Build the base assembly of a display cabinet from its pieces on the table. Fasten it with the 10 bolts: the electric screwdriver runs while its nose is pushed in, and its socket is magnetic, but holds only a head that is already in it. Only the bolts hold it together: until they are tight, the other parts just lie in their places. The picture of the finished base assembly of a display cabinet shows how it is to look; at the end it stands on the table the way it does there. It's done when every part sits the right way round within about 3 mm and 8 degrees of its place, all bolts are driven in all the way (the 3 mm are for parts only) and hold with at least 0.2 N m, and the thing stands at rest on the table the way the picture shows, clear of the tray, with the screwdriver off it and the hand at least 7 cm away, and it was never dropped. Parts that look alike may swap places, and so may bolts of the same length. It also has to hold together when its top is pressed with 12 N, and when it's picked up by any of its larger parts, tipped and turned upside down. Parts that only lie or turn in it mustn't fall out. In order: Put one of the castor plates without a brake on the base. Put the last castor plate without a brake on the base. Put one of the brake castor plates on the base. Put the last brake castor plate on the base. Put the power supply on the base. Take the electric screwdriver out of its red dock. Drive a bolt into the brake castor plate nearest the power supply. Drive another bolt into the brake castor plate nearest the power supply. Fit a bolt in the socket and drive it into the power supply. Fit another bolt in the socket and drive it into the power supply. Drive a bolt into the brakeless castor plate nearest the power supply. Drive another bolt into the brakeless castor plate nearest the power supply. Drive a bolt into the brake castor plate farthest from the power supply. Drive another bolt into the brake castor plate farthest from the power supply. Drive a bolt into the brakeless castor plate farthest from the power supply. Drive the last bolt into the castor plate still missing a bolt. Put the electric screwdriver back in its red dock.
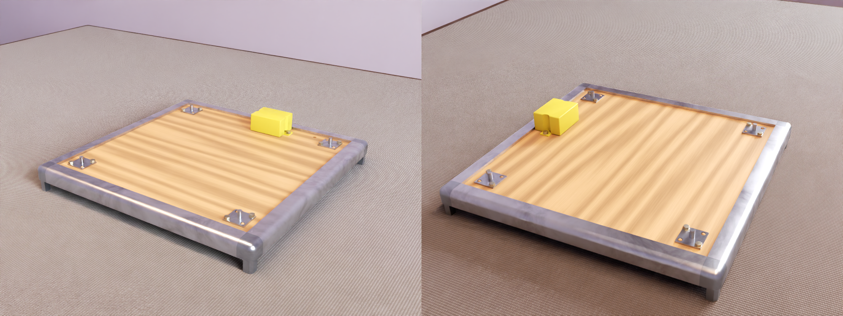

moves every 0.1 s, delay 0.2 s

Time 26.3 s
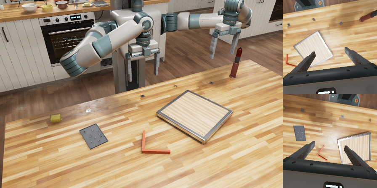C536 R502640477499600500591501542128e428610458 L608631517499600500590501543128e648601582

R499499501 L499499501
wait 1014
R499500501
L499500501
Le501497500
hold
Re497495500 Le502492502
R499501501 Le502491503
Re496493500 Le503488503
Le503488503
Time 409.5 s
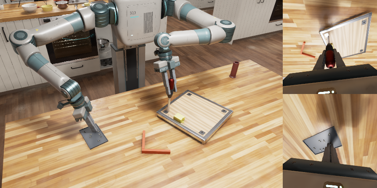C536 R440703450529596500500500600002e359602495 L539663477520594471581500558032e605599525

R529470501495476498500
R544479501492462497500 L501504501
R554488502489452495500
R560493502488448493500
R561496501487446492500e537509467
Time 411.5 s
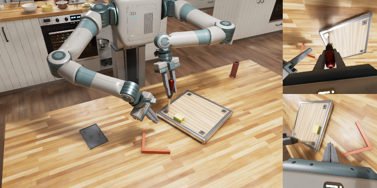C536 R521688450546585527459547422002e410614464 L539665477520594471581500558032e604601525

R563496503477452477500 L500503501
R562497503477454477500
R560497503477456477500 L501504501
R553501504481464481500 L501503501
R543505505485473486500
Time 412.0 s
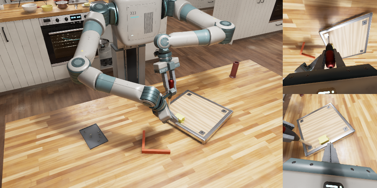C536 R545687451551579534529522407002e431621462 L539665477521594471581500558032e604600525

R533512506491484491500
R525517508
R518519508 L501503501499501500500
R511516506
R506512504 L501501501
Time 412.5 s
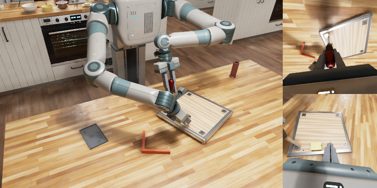C536 R560691453552576538557501418002e448626464 L539665477520594471581501558032e604600525

R503509502 L501498501
R501508501 L501497501
R501507501
hold
hold
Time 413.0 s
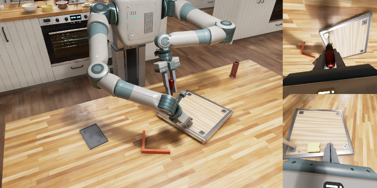C536 R562695454553576538558501418002e451629466 L539664477520594471581501558032e605600526

R500501502
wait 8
L500498501
L500493501
L500486501
L500475501
L504467501499499500500
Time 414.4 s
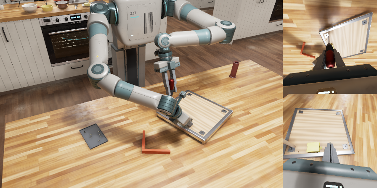C536 R562696454553576538557500418002e451630466 L539664477520593470581501558032e605600526

L514465502497494504500
R500499502 L529467503495489509500
R500494501 L545474503493483515500
R499486501 L556480504491479519500
R496474501499500501500 L562485504491476522500
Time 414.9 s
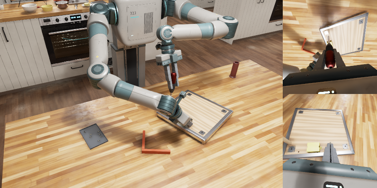C536 R562696454553576538558500418002e451630466 L542654477519593469579505562032e608594528

R490467505498500502500 L565486504491475523500
R480470517495499506500 L566486505493475523500
R474478527493499510500 L562487505494476522500
R476486534492499512500 L549491504496481518500
R484490531493500511500 L534496502497486513500
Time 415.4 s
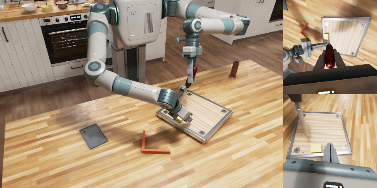C536 R560688455551578536557500418002e447625464 L565648478502592462551531580032e632599550

R493492524 L517503499498492508500
R500493518498500505500 L506506498499495504500
R506493513 L501506498
R509493511
hold
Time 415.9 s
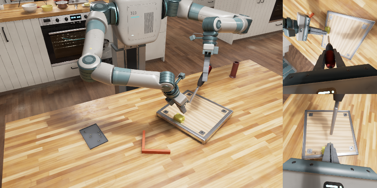C536 R554684465541587529557500418002e443617461 L579647479493591458529542586032e642603565

R504496504499500500500
L498498501500500501500
L498498501
hold
hold
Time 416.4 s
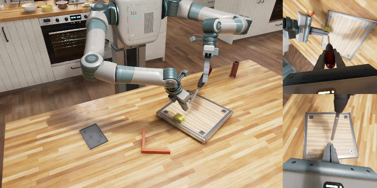C536 R557682468540587528558500418002e446616461 L579648479493590458528542586032e642604565

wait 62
R499499501501500499500
R501497502504500495500
R503495502507500490500
R505493502509500487500
R504493502510500486500
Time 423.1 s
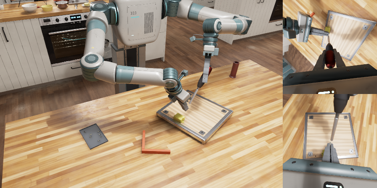C536 R557682468541587529558501418002e446616461 L579648479493590458528542586032e642604566

R504492501507500489500
R502494502e496507502
R501495502
R501496502
hold
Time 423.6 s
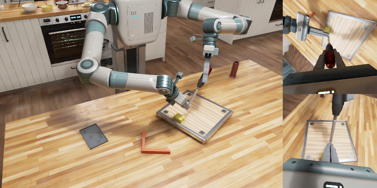C536 R559680468553576538558501418002e441623463 L579648479493590458528542586032e642604566

R501498502
hold
hold
R500499502
R500499502500500500500
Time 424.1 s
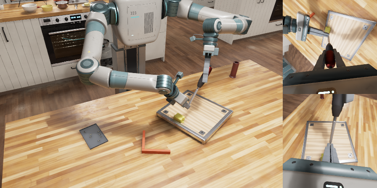C536 R560679468553576538558500418002e441622462 L579648479493590458528542586032e642604566

R500499502498500503500 L499499501
R500498502496500506500 L499499501499501500500
R500497501494500509500 L499498500497506498500
R499496501493500510500 L499498500493512496500
R499496500493500510500 L498497499489521493500
R498496500493500509500 L497497498486528491500
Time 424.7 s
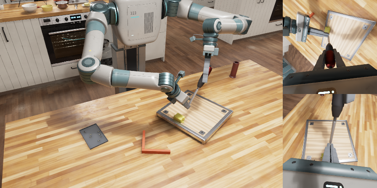C536 R560679469550579536558501418002e443620462 L579648479493591458528542586032e642604566

R498496500495500507500 L496496498484534489500
L496496498483537488500
L495497498482538488500
L494497498482538488500
L494497499482538487500
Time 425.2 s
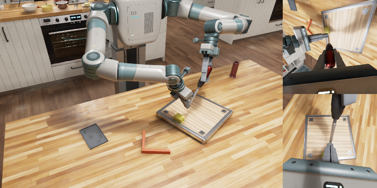C536 R559679468539588528558501418002e448613460 L578647478486583446561550561032e645605574

L493496500482539487500
L494496500481539487500
L494496501482539488500
R499498500 L495496501483536488500
L495496502485533490500
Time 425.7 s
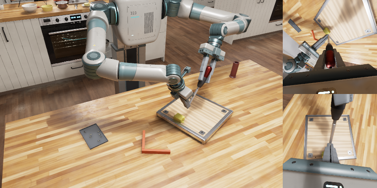C536 R559678468539588528558501418002e449613460 L577646476469572439589546509032e649607584

L495497502489523492500
hold
hold
L499498501499502500500
hold
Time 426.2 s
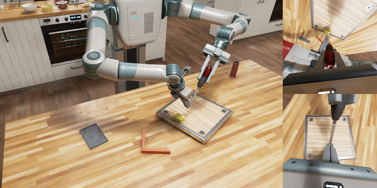C536 R559678468539588528558501418001e449613460 L575645476454566441589531466032e650608589

hold
hold
hold
hold
hold
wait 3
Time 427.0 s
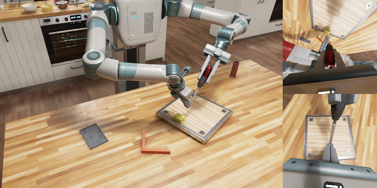C536 R559678468539588528558501418001e448613460 L575645476453566441588531465032e650608589

hold
hold
hold
hold
hold
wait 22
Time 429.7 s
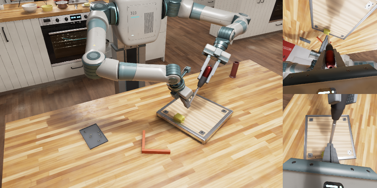C536 R559678468539588528558501418001e448613460 L575645476453566441588531465032e650608589

hold
hold
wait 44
R499500501500500500514
R499500501500500500508
hold
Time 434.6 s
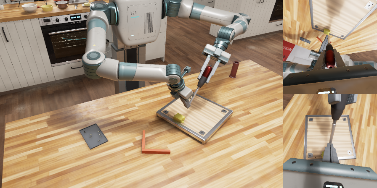C536 R559678468539588528558501418001e448613460 L575645476453566441588531465032e650608589

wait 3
R498499500
R493503498
R486507494
R474508489
R463506484501503500500 L496499500501499499500
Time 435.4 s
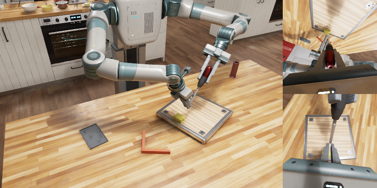C536 R559679468539588528558501418008e448613460 L575645476453566441588531465032e650608589

R451505481505512504500 L488501498507493498500e495493478
R443506480509522508500e455497500 L478504494513486495500
R440506481513532513500 L466508489520476493500e474496429
R440505482516538515500 L458509485523468490500
R441504483517542516500 L452510484524461489500
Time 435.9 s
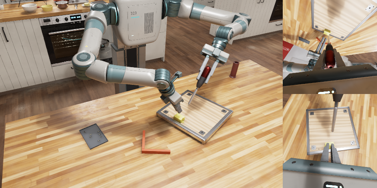C536 R545682462539588528549505413008e436614460 L573646476457570442590532471032e649606585

R442505484517544517500 L450508484523457487500
R441506485517546517500 L450506486520456485500e417473392
R440507485517548518500 L452505487517458484500
R438508484517550518500 L461507490512464485500
R436508483517551518500 L472511494508475489500
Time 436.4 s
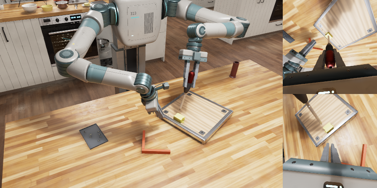C536 R523684455535590527494531405008e418611462 L556651470494590457595519526032e629601547

R436509483517552518500e462490511 L485516498504485494500
R436508483516552518500 L494519501
R437508483516552518500 L499519502
R436508484515552518500 L500514501
R436508484515553518500 L500508501
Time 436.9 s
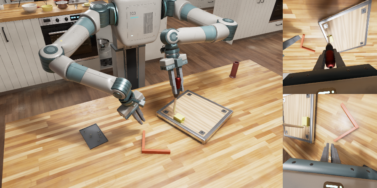C536 R498688448531592525430540441008e402607466 L545656467520593470582501557032e607598527

R435507484514553518500 L500503500
R436507484513553517500 L501501501
R436508484512553517500 L502501501
R439509485511551516500e477493513 L502501501
R443510486510547515500 L502501501
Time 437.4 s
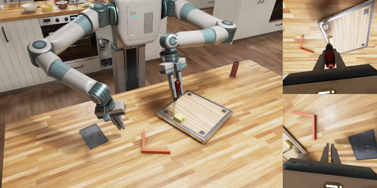C536 R473691441526594523404525511008e388604472 L545660467520593470582501558032e606600527

R453510489508539512500
R467513493506527509500
R480514496503517505500
R490516498
R495514499500504502500
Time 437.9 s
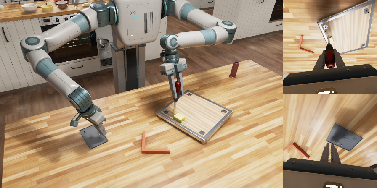C536 R452695436522595521425503566008e379602477 L546661466520593470582501558032e607601527

hold
R500504501
hold
hold
hold
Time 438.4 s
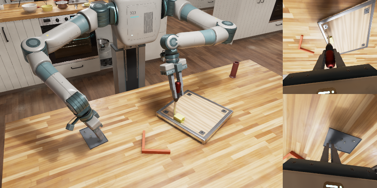C536 R450700435521596520430500571008e380604477 L546661466520593470582501558032e607601527

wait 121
R501499501500502500500 L502498501
R501501501500504500500 L503499500
R501503501500506500500 L505499500
R501504501500507500500 L505500500
R500504501500507500500
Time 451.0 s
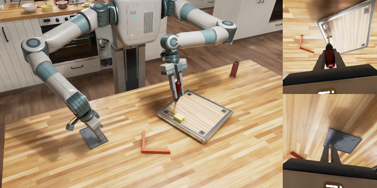C536 R450701435521596520431500573008e380604477 L546661466520593470582501558032e607601527

R500503501500506500500 L502501501
R500502501 L500502501
R501501501 L500503501
R501501501500501500500
R501501501
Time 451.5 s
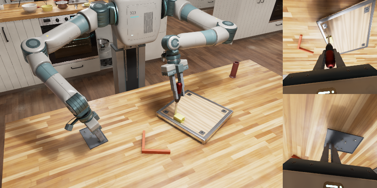C536 R450703435523596518437500578008e379605477 L547662466520593470582501558032e607601528

R501501501
R500501501
hold
hold
hold
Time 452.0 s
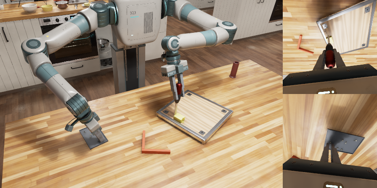C536 R450704435523596518438500578008e379605477 L547663466520593470582501558032e607602528

R501499501500500500503
R501499501500500500503
R501499501500500500497
hold
hold
